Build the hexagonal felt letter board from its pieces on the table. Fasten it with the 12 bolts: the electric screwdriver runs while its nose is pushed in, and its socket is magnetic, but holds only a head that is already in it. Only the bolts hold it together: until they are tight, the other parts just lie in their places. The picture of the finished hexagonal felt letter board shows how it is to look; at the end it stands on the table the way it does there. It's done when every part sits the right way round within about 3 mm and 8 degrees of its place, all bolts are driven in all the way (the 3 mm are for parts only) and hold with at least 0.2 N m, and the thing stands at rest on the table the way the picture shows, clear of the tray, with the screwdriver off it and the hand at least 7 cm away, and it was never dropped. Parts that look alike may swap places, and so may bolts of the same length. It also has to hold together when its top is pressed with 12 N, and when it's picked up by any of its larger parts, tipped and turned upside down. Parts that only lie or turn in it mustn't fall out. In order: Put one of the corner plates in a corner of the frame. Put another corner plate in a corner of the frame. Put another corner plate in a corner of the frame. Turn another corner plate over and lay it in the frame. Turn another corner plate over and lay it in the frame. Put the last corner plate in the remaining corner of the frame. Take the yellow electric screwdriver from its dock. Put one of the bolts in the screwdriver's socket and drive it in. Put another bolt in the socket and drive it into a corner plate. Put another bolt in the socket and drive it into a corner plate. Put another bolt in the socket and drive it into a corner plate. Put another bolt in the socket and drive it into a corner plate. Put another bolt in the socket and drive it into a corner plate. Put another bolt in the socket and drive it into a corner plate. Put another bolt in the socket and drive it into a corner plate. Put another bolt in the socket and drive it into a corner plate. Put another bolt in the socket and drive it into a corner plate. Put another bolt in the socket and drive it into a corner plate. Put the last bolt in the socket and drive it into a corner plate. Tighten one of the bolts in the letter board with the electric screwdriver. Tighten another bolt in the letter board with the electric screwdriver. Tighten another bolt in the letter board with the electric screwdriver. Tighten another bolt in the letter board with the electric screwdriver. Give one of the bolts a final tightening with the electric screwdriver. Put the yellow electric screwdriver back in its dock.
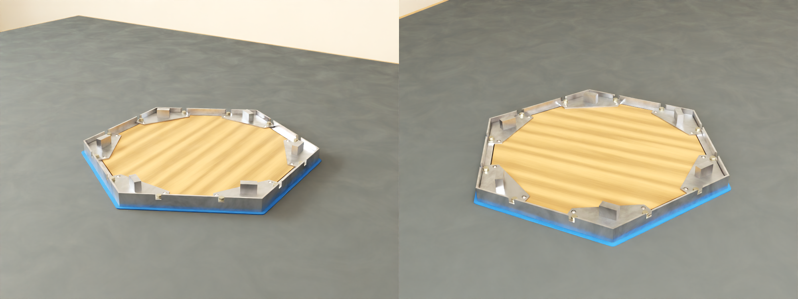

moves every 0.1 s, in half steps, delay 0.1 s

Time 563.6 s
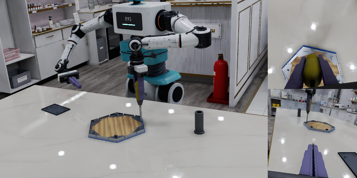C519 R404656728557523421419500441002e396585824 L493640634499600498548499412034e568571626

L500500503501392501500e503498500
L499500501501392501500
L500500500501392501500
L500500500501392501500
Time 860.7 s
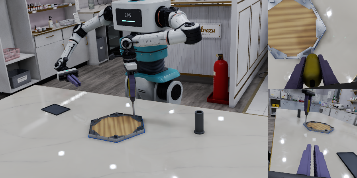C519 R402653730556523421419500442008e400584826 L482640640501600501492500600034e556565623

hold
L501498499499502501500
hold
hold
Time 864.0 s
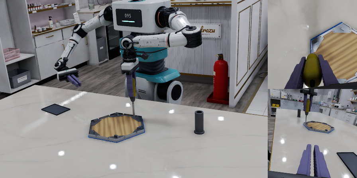C519 R403654730557523421419500442008e400585826 L487640647499600500476499403034e556569624

L499500501500392500500
L499500501500392500500e500502500
L499500501500394500500
L500500500501392501500
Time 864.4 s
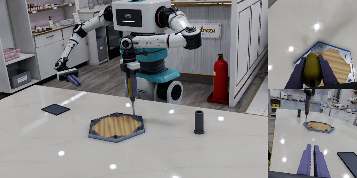C519 R403654730557523421419500442008e400585826 L484640648499600498554499416034e556571624

L500500500500392503500
L499500499499392501500
L499500499500392500500e497504500
L499500499500392500500
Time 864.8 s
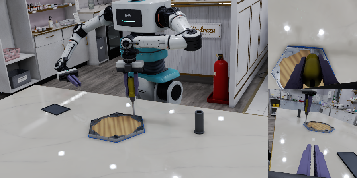C519 R403654730557523421419500442008e400585826 L481640647500600498598499482034e556573624

L500500500499392501500
L500500500499392501500
L499500499500402500500e501502501
L499500499500424500500
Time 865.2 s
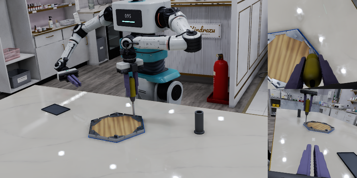C519 R403654730557523421419500442008e400585826 L480640644501600499581500559034e557574625

L499500499499452501500
L500500497499478501500
hold
L499500499
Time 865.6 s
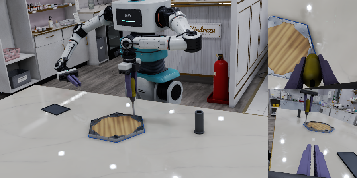C519 R403654730557523421419500442008e400585826 L480640642501600500559499581034e557574625

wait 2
L499498499
L499494499
L500492500
L500490500
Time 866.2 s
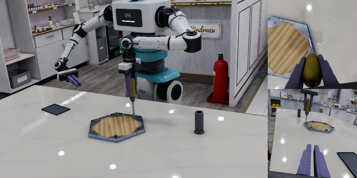C519 R403654730557523421419500442008e400585826 L480640642501600500559499581034e556575625

L499488499
L500490500
L500492500
L500492500
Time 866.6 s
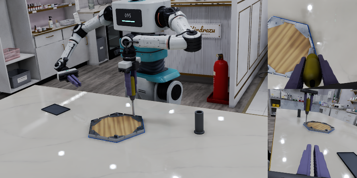C519 R403654730557523421419500442008e400584826 L480638642501600499559500581034e557574625

hold
hold
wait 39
L500494500
L500484500500498500500
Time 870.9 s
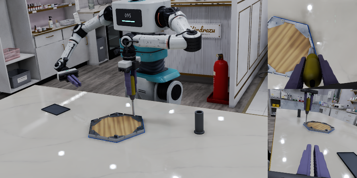C519 R403654730557523421419500442008e400585826 L480638642501600499559500581034e556574625

L496474496500496500500
L487466485500494500500
L473466467501492499500
L455480445500490500500
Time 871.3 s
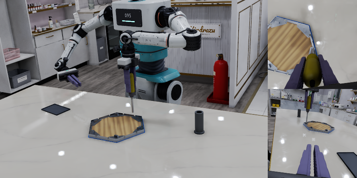C519 R403654730557523421419500442008e400585826 L478633641501600499557500582034e555572624

L441494435499488501500
L436502431499486501500
L437502429499486501500e443494497
L436500428497484500500
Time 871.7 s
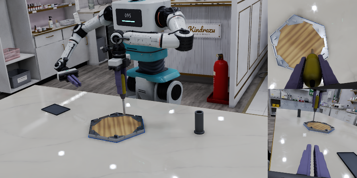C519 R403654730557523421419500442008e400585826 L467631627502600500549499587034e545572623

L437500426497484500500
L436500425499486501500
L436500425497486503500
L436500428496486502500
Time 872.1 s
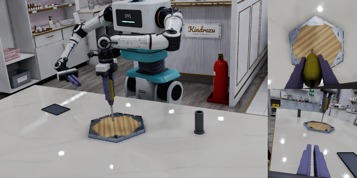C519 R403654730557523421419500442008e400585826 L453632611502600501539498592034e531571624

L441504435496488502500
L452512445497490500500
L466520458497492500500
L479522473496494502500
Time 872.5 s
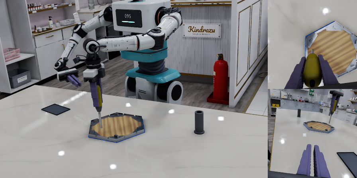C519 R403654730557523421419500442008e400585826 L441633597502600501530499595034e513569629

L491518486
hold
L500500500500500500500
hold
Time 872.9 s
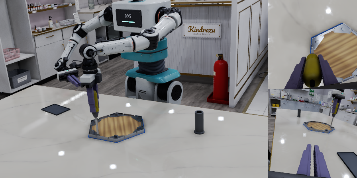C519 R403654730557523421419500442008e400585826 L439637593502600499528500596034e508570632

hold
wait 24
L494502503500488500500
L489506506500472500500
L490508505500464500500e489498506
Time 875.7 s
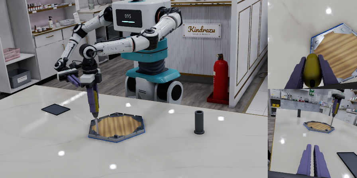C519 R403654730557523421419500442008e400585826 L438638593502600500524500597034e507570632

L496506499500464500500
L499500499499476501500
L500498500
hold
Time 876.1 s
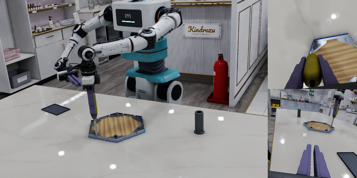C519 R403654730557523421419500442008e400585826 L438639593501600500500500600034e506570633

hold
hold
L500500503
hold
L501502501
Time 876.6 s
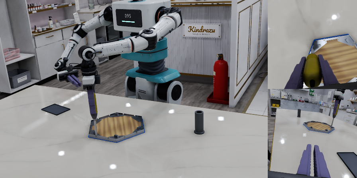C519 R403654730557523421419500442008e400585826 L438639593501600500500500600034e506570633

L500502500
L500502500
hold
hold
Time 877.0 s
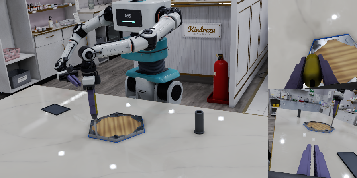C519 R403654730557523421419500442008e400585826 L438640593501600499500501600034e506570633

hold
hold
L500506500
L500518500
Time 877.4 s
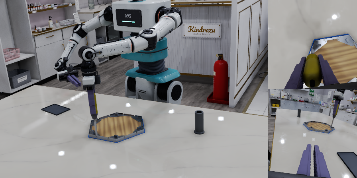C519 R403654730557523421419500442008e400585826 L438640593501600499500501600034e506570633

hold
L500502500
L500496500
L500498500
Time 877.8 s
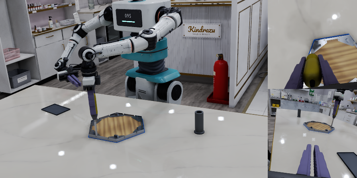C519 R403654730557523421419500442008e400585826 L438640593501600499500501600034e506571633

hold
hold
hold
L500498500501506499500
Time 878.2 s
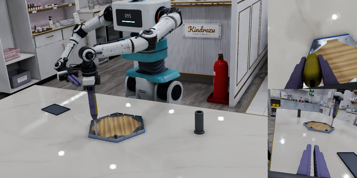C519 R403654730557523421419500442008e400585826 L438640593501600499500501600034e506571633

L499500501501526499500
L499500501500552500500
L500500503501582501500
L501500501501602501500e504494496
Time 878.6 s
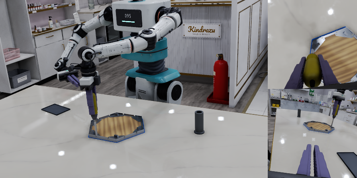C519 R403654730557523421419500442008e400585826 L437640594502600499528501596034e506571633

L500500503501612501500
L500500503501614499500
L499500501501614499500
L500502500503614500500
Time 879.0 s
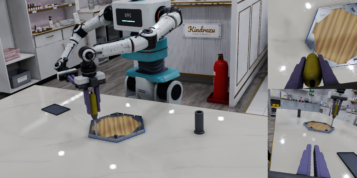C519 R403654730557523421419500442008e400585826 L436640598501600498590500543034e506570633

L501500501501612501500
L501500501501614501500e505494494
L500500500503614500500
L500500500501614499500
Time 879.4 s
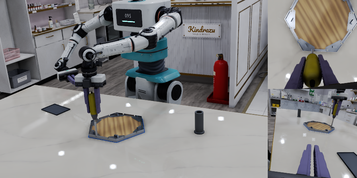C519 R403654730557523421419500442008e400585826 L438640600500600498591500459034e507569633

L501500501500614500500
L500500500501614501500
L500500500501614501500e497494500
L500500500500614500500
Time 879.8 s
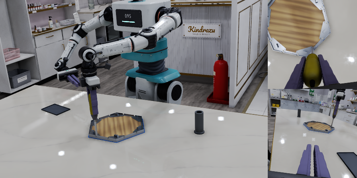C519 R403653730557523421419500442008e400585826 L442640600499600499528500404034e506569633

L500500500500614500500
L500500500500612500500
L500500500500612500500
L500500500501614499500e497494500
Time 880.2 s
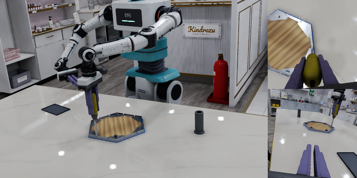C519 R403654730557523421419500442008e400585825 L444640598499600500446499416034e506568633

L499500501501614499500
L499500501500614500500
L499500501500614500500
L500500500501614501500
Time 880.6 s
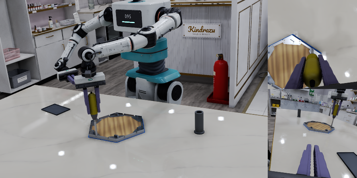C519 R403654730557523421419500442008e400585826 L444640595500600500401500487034e506568633

L499500501501614499500e499494501
L499500501501608499500
L499500501500588500500
L501500501501562501500
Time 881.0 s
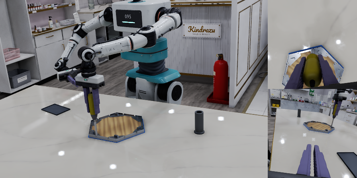C519 R403654730557523421419500442008e400585826 L441640593501600500423501564034e505567633

L500500500501532501500
hold
hold
hold
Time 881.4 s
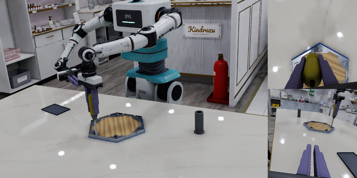C519 R403654730557523421419500442008e400585826 L440640592501600500438500578034e506568632

hold
L500506500
L500516500
L499518501
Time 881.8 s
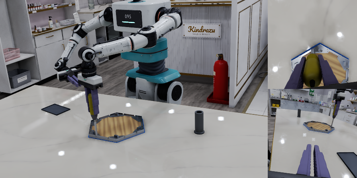C519 R403654730557523421419500442008e400585826 L441641592501600500438500578034e506568633

L499502501
L499492501
hold
hold
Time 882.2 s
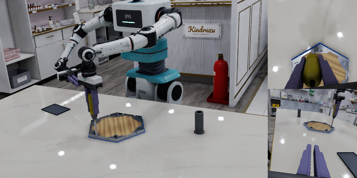C519 R403654730557523421419500442008e400585826 L440640592501600500437501578034e506568633

hold
hold
hold
L499498501501490501500
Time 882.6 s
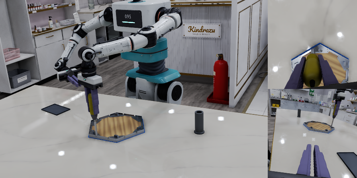C519 R403654730557523421419500442008e400585826 L440640592501600500437501578034e506568633

L497500500501468501500
L499500499501442501500e493496505
L500500500500416500500
L500500500500398500500
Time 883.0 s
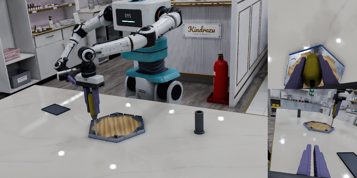C519 R402653730556523421419500442008e400584826 L442640593501600501416501554034e505567633

L500500500501392501500
L501500499501392501500e504500496
L500500500500392500500
L500500500500392500500
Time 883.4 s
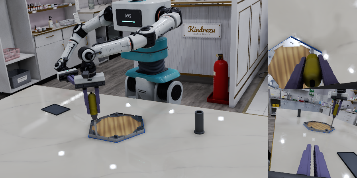C519 R403654730557524421419500442008e400585826 L444640595500600501403500476034e505568633

L501500501500392500500
L501500501499392501500e506500497
L501500501500392500500
L500500500501392501500
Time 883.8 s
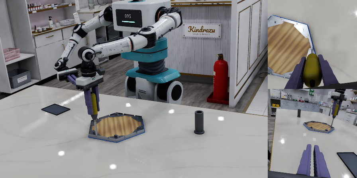C519 R403653730556523421419500442008e400585826 L444640598499600500451499413034e505568633

L501500501500392500500
L501500501500392500500e504500498
L500500500501390501500
L499500501501390501500
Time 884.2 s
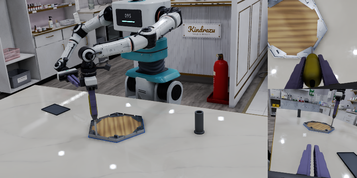C519 R403654730557523421419500442008e400585826 L442640600499600499531499405034e506569633

L499500501500392500500
L499500501500392500500e500498500
L499500501500392500500
L499500501500392500500
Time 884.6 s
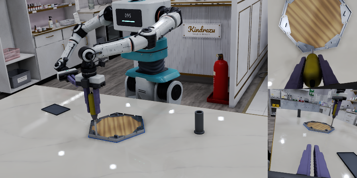C519 R403653730557523421419500442008e400584826 L438640600500600498591499458034e506569633

L499500501500392500500
L499500501501392501500
L497500500500392503500e503500497
L497500500501392501500
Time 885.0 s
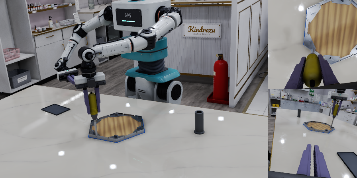C519 R403654730557523421419500442008e400585826 L436640598501600498593499538034e505570634

L499500499501392501500
L499500501499392501500
L500500500499392501500e504502496
L499500499501402501500
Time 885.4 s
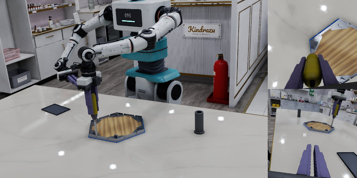C519 R403654730557523421419500442008e400585826 L437640594502600499536500593034e505570634

L499500499501422501500
L499500501500450500500
L500500500499478501500
hold
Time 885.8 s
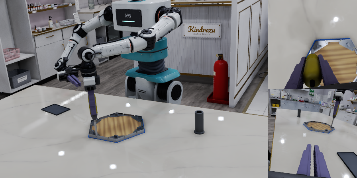C519 R403654730557523421419500442008e400585826 L438640593502600500486500599034e505570634

hold
hold
hold
L499498499
